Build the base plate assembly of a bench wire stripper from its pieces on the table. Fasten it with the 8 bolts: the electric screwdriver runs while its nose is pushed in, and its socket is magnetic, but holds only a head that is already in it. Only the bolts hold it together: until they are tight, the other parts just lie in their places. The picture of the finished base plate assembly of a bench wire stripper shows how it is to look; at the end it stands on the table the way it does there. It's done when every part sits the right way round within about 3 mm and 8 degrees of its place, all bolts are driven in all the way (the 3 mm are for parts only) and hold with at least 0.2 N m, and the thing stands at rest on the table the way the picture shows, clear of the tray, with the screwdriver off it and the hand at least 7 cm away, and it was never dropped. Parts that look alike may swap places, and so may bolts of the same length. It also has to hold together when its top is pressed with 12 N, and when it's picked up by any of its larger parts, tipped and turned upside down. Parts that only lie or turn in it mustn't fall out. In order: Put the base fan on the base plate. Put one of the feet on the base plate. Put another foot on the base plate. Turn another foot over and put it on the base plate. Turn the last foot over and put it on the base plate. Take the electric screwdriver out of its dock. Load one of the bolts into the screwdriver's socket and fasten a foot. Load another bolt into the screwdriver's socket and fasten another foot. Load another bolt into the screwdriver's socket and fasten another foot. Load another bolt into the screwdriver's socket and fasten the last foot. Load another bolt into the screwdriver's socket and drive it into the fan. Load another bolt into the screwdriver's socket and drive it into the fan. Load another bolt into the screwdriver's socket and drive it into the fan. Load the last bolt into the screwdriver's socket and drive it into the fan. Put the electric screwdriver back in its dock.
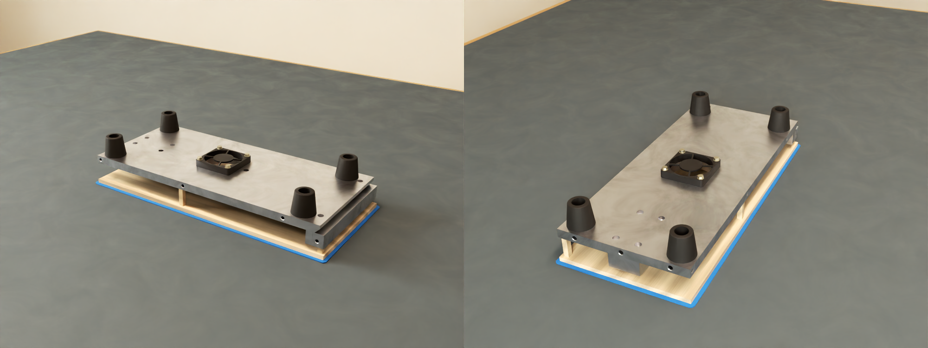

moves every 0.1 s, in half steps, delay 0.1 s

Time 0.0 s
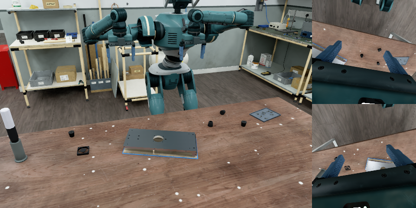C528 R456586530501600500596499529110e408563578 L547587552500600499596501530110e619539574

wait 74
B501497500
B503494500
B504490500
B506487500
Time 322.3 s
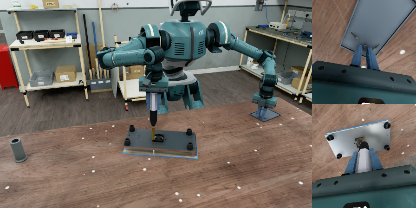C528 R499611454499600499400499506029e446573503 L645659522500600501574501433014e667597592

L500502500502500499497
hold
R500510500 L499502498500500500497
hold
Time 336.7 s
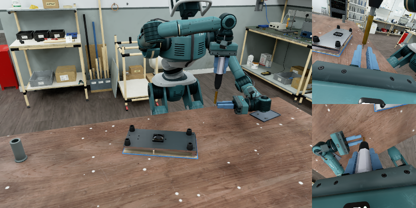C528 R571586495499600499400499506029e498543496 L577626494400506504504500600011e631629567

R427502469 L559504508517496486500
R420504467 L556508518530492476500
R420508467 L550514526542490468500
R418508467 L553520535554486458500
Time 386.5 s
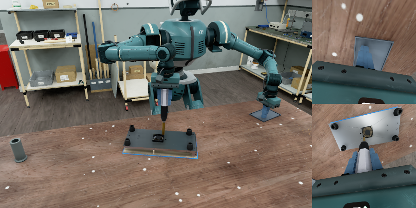C528 R510610463499600500400499506029e447566501 L647658518500600499457501590000e667596591

hold
hold
hold
hold
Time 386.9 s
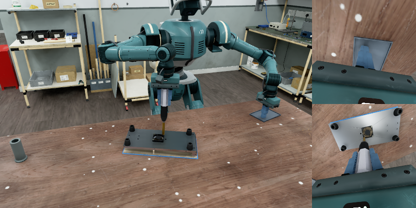C528 R510611463499600499400499506029e447566501 L647658518500600499457501590000e667596591

L498498501
L498492501500500500510
L505486503
R500510500 L512486505
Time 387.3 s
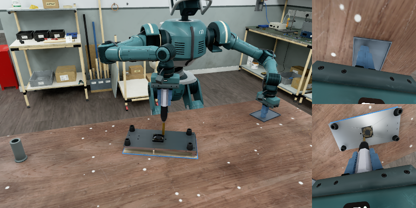C528 R510611463498600500400499506029e447566501 L647657518500600500457500590000e667596592

L516492503
L515498501
L509500501
hold
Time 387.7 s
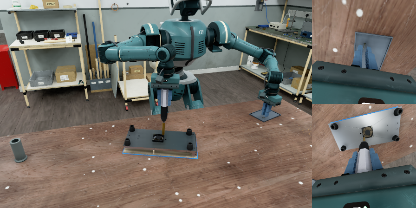C528 R510611463498600500400499506029e447567501 L649655519500600499457501590010e668595593

hold
hold
hold
hold
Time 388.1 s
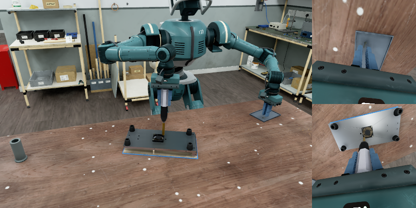C528 R510611463499600500400499506029e447567501 L650655519500600499457501590010e668594593

R500510500
hold
hold
hold
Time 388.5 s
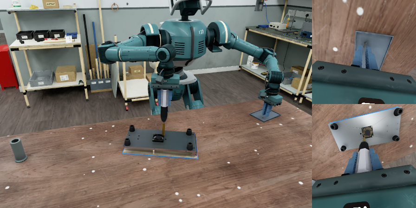C528 R510611463498600500400499506029e447567501 L650655519500600499457501590010e668594593

hold
hold
hold
L502504499500504500500
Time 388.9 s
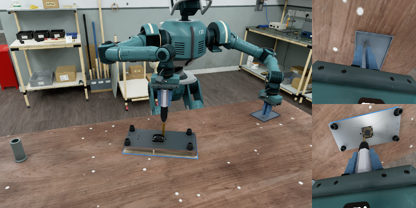C528 R510611463499600500400499506029e447567501 L650655519500600499457501590010e668594593

L502510499500508500500
L503512501500510500500
L503514501500510500500
L502512499
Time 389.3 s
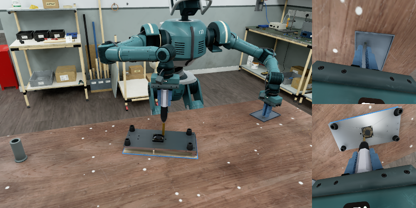C528 R510611463499600500400499506029e447567501 L650657519500600499461501592010e668595593

L500512500
L500508500
L500508500
L499506498
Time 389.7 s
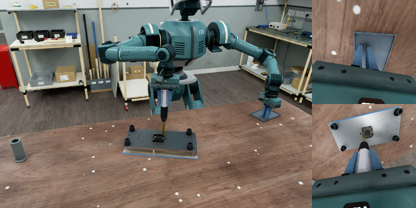C528 R510611463499600500400499506029e447567501 L650659520500600499463501593010e668595594

hold
L499504498
L499504498500502500497
L499502498500502500507
L499502498500500500507
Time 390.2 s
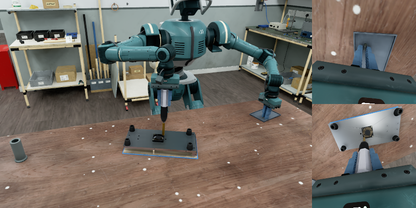C528 R510611463499600500400499506029e447567501 L650659520500600499463501593009e668596593

L500502500500500500507
hold
L500500500500500500497
hold
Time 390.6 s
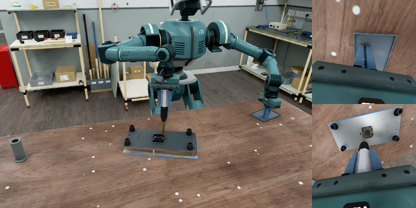C528 R510611463499600500400499506029e447567501 L650659519500600499464501593004e668596593

L501502497
hold
hold
L500502500500500500507
hold
